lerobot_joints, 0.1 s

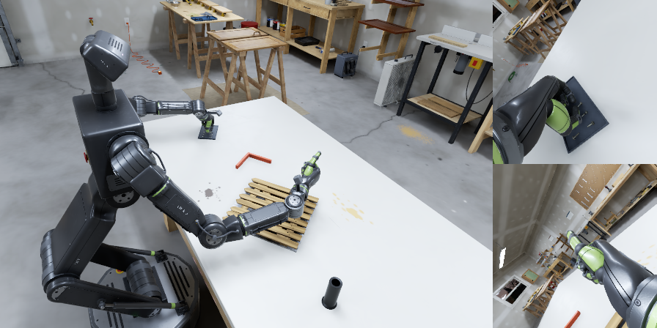R joints 32 24 -4 65 118 -44 -1, 651 -227 226, 25 96 11, 96 -26 13, 0, tips 69 93 79, 22 39 72, 5 33 61, -11 31 59, -28 40 71. L joints 38 50 -43 79 25 -70 74, 556 450 10, 3 -3 -100, -66 -75 0, 0, tips 17 -36 106, 18 -58 108, 6 -44 74, -10 -40 66, -21 -40 59. Torso joints 397. Base. Camera -56 -1004 942, 41 70 -59, 88 -48 4
{"right_j1.pos": 32.1, "right_j2.pos": 23.7, "right_j3.pos": -4.1, "right_j4.pos": 65.0, "right_j5.pos": 117.9, "right_j6.pos": -44.0, "right_j7.pos": -1.0, "right_grip.pos": 0, "right_thumb_x.pos": 68.8, "right_thumb_y.pos": 93.0, "right_thumb_z.pos": 79.1, "right_index_x.pos": 21.7, "right_index_y.pos": 39.5, "right_index_z.pos": 71.7, "right_middle_x.pos": 5.4, "right_middle_y.pos": 32.6, "right_middle_z.pos": 60.9, "right_ring_x.pos": -11.0, "right_ring_y.pos": 30.6, "right_ring_z.pos": 59.2, "right_little_x.pos": -27.6, "right_little_y.pos": 40.2, "right_little_z.pos": 71.1, "left_j1.pos": 37.8, "left_j2.pos": 50.1, "left_j3.pos": -43.2, "left_j4.pos": 79.2, "left_j5.pos": 24.9, "left_j6.pos": -70.5, "left_j7.pos": 73.8, "left_grip.pos": 0, "left_thumb_x.pos": 17.5, "left_thumb_y.pos": -36.4, "left_thumb_z.pos": 105.9, "left_index_x.pos": 18.4, "left_index_y.pos": -57.7, "left_index_z.pos": 107.7, "left_middle_x.pos": 6.2, "left_middle_y.pos": -43.9, "left_middle_z.pos": 74.2, "left_ring_x.pos": -9.8, "left_ring_y.pos": -40.3, "left_ring_z.pos": 66.3, "left_little_x.pos": -21.4, "left_little_y.pos": -39.6, "left_little_z.pos": 59.3, "t1.pos": 396.7, "forward.pos": 0.0, "left.pos": 0.0, "turn_left.pos": 0.0}

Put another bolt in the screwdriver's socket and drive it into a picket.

{"right_j1.pos": 32.0, "right_j2.pos": 23.5, "right_j3.pos": -4.1, "right_j4.pos": 64.6, "right_j5.pos": 117.8, "right_j6.pos": -44.2, "right_j7.pos": -1.5, "right_grip.pos": 0, "right_thumb_x.pos": 64.7, "right_thumb_y.pos": 95.2, "right_thumb_z.pos": 79.4, "right_index_x.pos": 21.9, "right_index_y.pos": 41.0, "right_index_z.pos": 67.2, "right_middle_x.pos": 5.4, "right_middle_y.pos": 35.7, "right_middle_z.pos": 56.1, "right_ring_x.pos": -11.2, "right_ring_y.pos": 32.7, "right_ring_z.pos": 55.6, "right_little_x.pos": -27.7, "right_little_y.pos": 40.9, "right_little_z.pos": 69.6, "left_j1.pos": 37.8, "left_j2.pos": 50.1, "left_j3.pos": -43.2, "left_j4.pos": 79.2, "left_j5.pos": 24.9, "left_j6.pos": -70.5, "left_j7.pos": 73.8, "left_grip.pos": 0, "left_thumb_x.pos": 17.6, "left_thumb_y.pos": -36.6, "left_thumb_z.pos": 105.9, "left_index_x.pos": 18.1, "left_index_y.pos": -57.4, "left_index_z.pos": 107.5, "left_middle_x.pos": 6.1, "left_middle_y.pos": -44.1, "left_middle_z.pos": 73.8, "left_ring_x.pos": -9.9, "left_ring_y.pos": -40.6, "left_ring_z.pos": 65.9, "left_little_x.pos": -21.2, "left_little_y.pos": -39.6, "left_little_z.pos": 59.4, "t1.pos": 396.7, "forward.pos": 0.0, "left.pos": 0.1, "turn_left.pos": 0.0}
